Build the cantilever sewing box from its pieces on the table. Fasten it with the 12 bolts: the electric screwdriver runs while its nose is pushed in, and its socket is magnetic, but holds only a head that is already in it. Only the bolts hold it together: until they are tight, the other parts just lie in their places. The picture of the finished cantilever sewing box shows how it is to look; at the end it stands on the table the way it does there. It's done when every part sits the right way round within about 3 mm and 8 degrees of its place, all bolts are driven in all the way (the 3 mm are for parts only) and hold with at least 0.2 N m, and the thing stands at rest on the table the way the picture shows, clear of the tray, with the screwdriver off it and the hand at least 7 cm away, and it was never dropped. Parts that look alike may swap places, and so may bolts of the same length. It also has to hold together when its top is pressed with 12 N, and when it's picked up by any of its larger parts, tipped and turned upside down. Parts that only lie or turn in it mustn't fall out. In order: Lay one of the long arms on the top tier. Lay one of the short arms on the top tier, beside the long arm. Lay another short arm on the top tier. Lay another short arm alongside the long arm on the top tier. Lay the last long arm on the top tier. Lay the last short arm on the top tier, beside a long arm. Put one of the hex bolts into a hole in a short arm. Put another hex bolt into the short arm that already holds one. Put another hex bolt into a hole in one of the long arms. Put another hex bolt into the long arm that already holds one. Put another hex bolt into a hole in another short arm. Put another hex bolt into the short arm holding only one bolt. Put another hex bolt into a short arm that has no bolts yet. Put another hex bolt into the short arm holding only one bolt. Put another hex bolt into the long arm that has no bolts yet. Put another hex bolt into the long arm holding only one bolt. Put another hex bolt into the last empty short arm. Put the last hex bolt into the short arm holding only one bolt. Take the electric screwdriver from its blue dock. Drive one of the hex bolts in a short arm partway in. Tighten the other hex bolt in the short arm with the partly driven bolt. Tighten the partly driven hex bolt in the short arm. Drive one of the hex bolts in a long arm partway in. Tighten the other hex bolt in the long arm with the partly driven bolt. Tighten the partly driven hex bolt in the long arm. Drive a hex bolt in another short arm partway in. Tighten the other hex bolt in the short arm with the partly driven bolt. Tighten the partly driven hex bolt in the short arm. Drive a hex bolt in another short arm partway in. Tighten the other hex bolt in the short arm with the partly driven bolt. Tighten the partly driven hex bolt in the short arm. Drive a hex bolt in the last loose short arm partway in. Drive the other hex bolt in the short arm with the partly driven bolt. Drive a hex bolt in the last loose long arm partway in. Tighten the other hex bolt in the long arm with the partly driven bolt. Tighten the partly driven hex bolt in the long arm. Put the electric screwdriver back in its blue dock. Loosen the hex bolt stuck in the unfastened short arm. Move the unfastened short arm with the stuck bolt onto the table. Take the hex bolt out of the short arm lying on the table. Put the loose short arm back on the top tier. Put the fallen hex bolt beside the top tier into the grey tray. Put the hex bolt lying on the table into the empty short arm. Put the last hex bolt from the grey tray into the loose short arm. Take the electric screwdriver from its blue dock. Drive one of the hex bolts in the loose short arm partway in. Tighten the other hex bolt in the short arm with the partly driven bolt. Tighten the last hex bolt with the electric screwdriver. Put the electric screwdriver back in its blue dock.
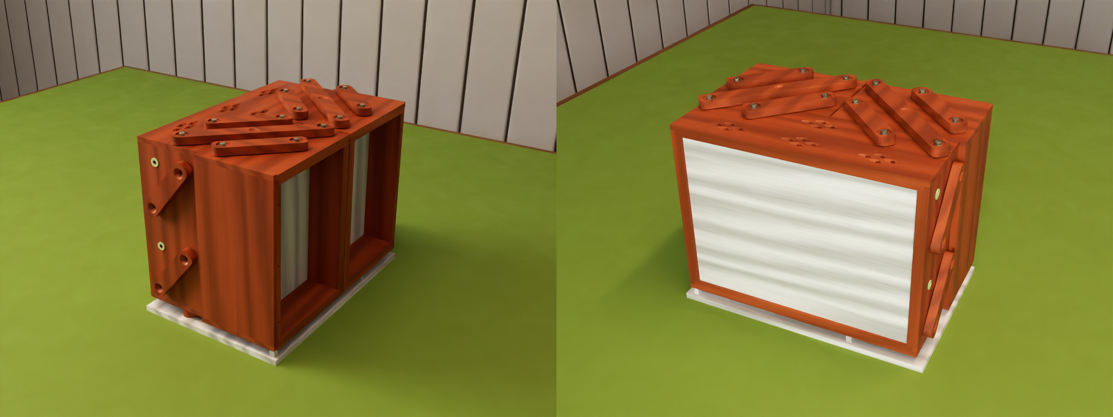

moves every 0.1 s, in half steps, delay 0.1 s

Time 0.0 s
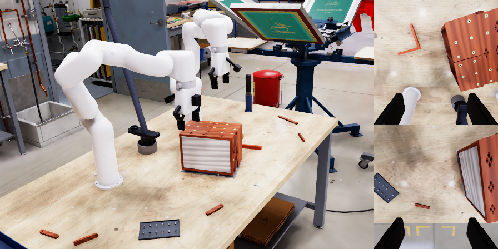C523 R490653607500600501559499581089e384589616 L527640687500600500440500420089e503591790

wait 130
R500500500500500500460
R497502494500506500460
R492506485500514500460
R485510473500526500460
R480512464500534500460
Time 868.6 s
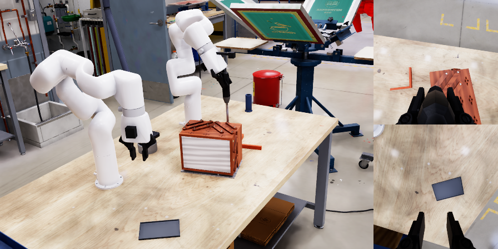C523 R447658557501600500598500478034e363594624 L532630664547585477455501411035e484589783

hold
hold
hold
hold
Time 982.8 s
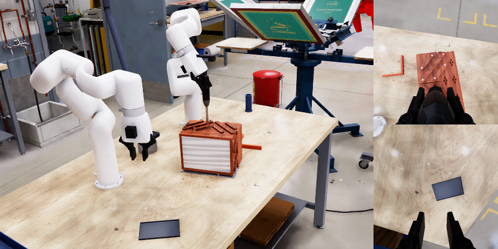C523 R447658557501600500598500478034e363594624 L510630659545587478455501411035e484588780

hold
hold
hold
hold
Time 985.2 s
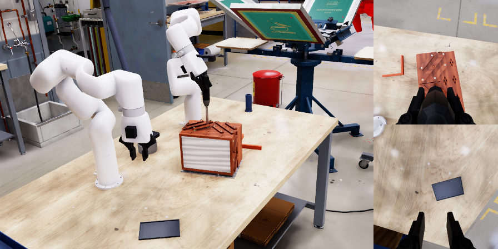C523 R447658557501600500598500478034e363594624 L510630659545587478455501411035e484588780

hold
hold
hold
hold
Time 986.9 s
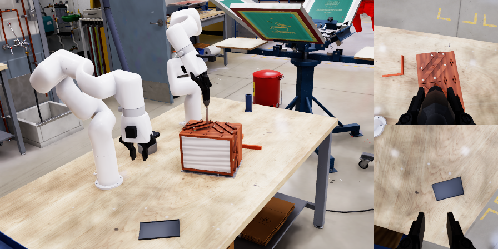C523 R447658557501600500598500478034e363594624 L510630659545587478455501411035e484588780

hold
hold
hold
hold
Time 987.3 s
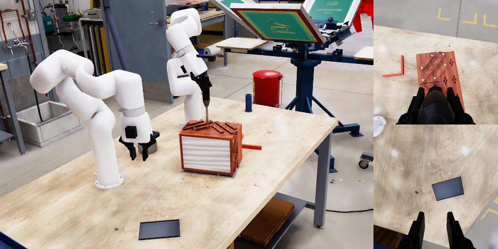C523 R447658557501600500598500478034e363594624 L510630659545587478455501411035e484588780

hold
hold
hold
hold
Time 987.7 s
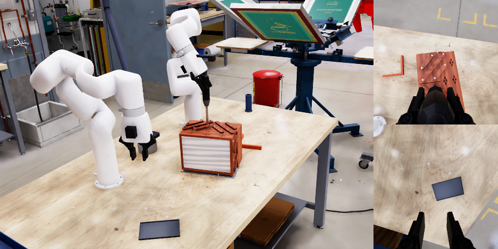C523 R447658557501600500598500478034e363594624 L510630659545587478455501411035e484588780

L502502500
L502502498
hold
hold
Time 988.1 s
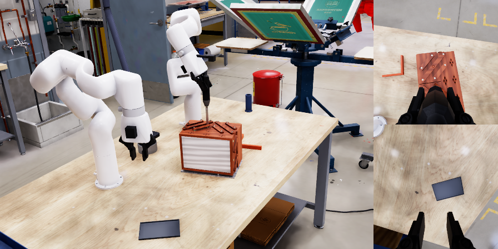C523 R447658557501600500598500478034e363594624 L510630659544587478455501411035e484588779

hold
L502500498
hold
hold
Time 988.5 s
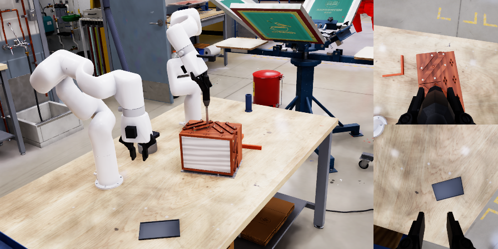C523 R447658557501600500598500478034e363594624 L510630659544587479455501411035e484588779

hold
L500500500
hold
hold
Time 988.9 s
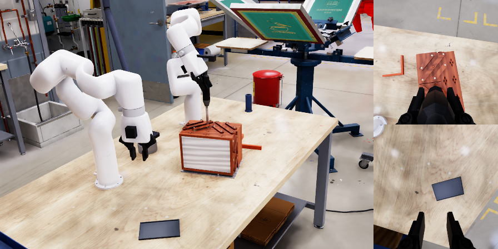C523 R447658557501600500598500478034e363594624 L510630659544587478455501411035e484588779

L500500500
hold
hold
L500502500
hold
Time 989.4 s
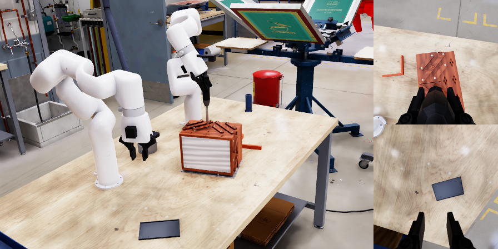C523 R447658557501600500598500478034e363594624 L510630659544587478455501411035e484588779

hold
hold
hold
hold
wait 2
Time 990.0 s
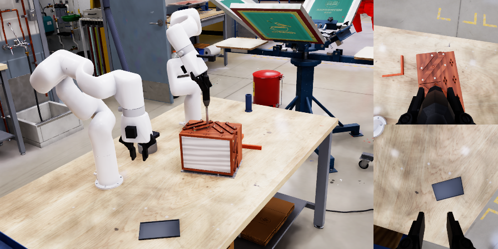C523 R447658557501600500598500478034e363594624 L510630659545587478455501411035e484588780

hold
hold
hold
L500500500
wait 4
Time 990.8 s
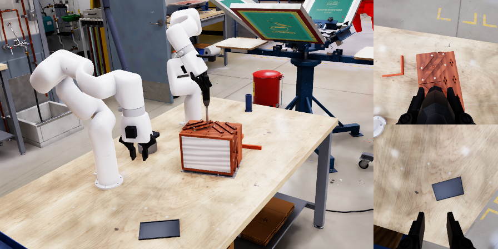C523 R447658557501600500598500478034e363594624 L510630659545587478455501411035e484588780

hold
hold
hold
hold
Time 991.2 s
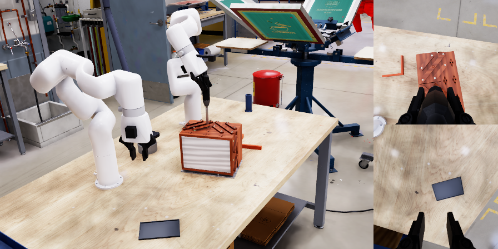C523 R447658557501600500598500478034e363594624 L510630659545587478455501411035e484588780

hold
hold
hold
hold
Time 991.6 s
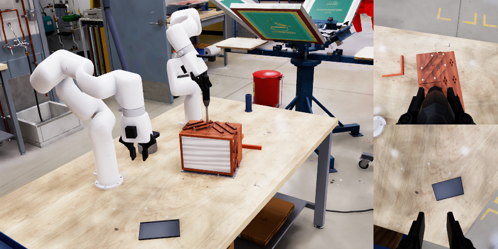C523 R447658557501600500598500478034e363594624 L510630659545587478455501411035e484588780

hold
hold
hold
hold
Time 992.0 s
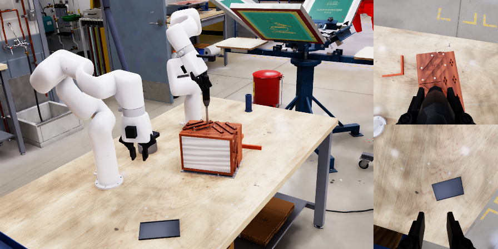C523 R447658557501600500598500478034e363594624 L510630659545587478455501411035e484588780

hold
hold
hold
hold
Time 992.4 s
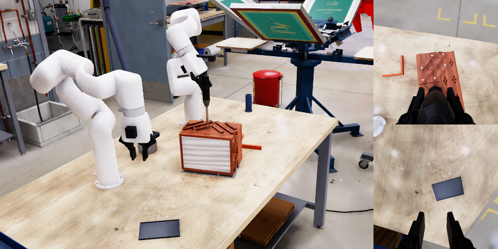C523 R447658557501600500598500478034e363594624 L510630659545587478455501411035e484588780

hold
hold
hold
hold
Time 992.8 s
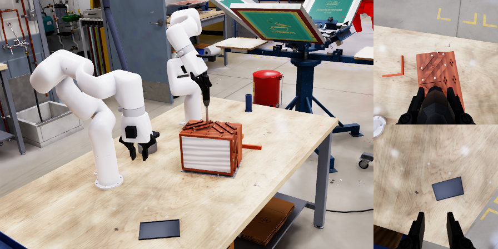C523 R447658557501600500598500478034e363594624 L510630659545587478455501411035e484588780

hold
hold
hold
hold
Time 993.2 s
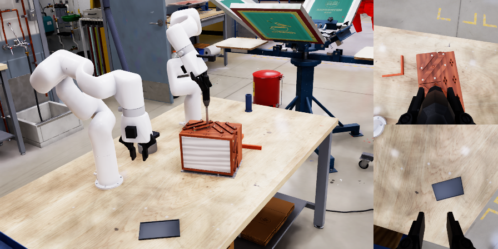C523 R447658557501600500598500478034e363594624 L510630659545587478455501411035e484588780

hold
hold
hold
hold
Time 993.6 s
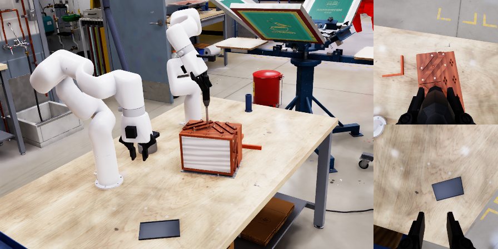C523 R447658557501600500598500478034e363594624 L510630659545587478455501411035e484588780

hold
hold
hold
hold
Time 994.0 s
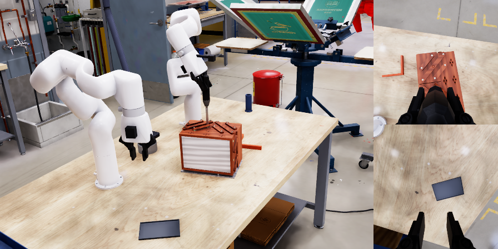C523 R447658557501600500598500478034e363594624 L510630659545587478455501411035e484588780

hold
hold
hold
hold
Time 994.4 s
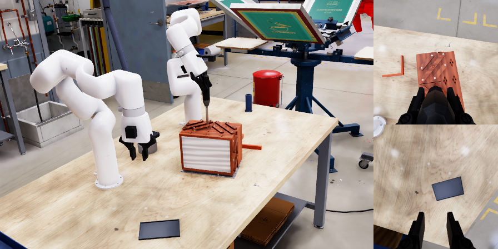C523 R447658557501600500598500478034e363594624 L510630659545587478455501411035e484588780

hold
hold
hold
hold
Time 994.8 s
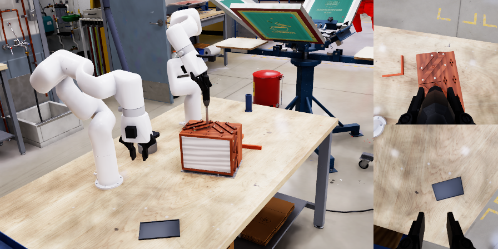C523 R447658557501600500598500478034e363594624 L510630659545587478455501411035e484588780

hold
hold
hold
hold
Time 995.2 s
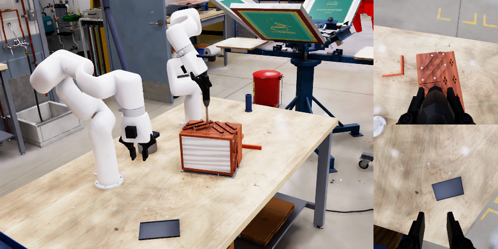C523 R447658557501600500598500478034e363594624 L510630659545587478455501411035e484588780

hold
hold
hold
hold
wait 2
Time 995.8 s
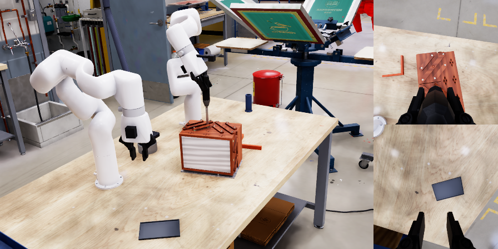C523 R447658557501600500598500478034e363594624 L510630659545587478455501411035e484588780

hold
hold
hold
hold
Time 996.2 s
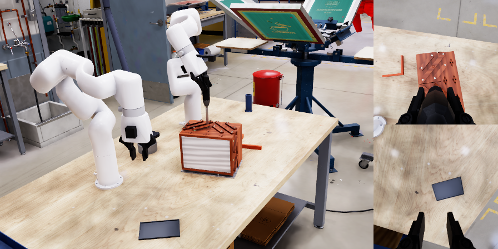C523 R447658557501600500598500478034e363594624 L510630659545587478455501411035e484588780

hold
hold
hold
hold
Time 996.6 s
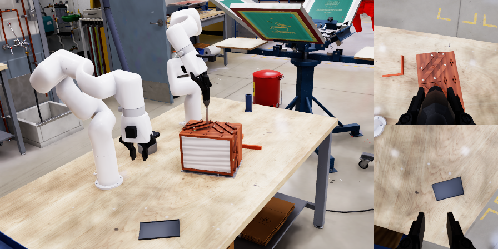C523 R447658557501600500598500478034e363594624 L510630659545587478455501411035e484588780

hold
hold
hold
hold
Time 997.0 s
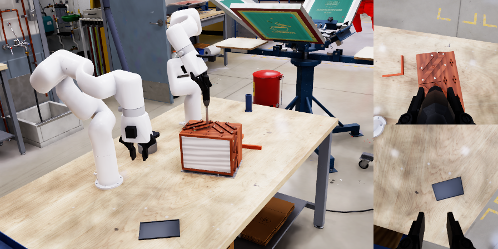C523 R447658557501600500598500478034e363594624 L510630659545587478455501411035e484588780

hold
hold
hold
hold
hold
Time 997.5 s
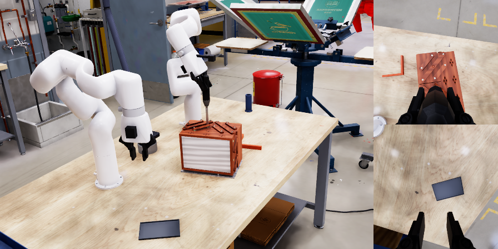C523 R447658557501600500598500478034e363594624 L510630659545587478455501411035e484588780

hold
hold
hold
hold
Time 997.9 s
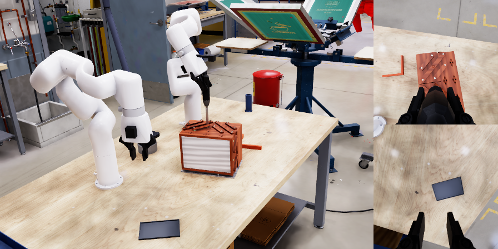C523 R447658557501600500598500478034e363594624 L510630659545587478455501411035e484588780

hold
hold
hold
hold
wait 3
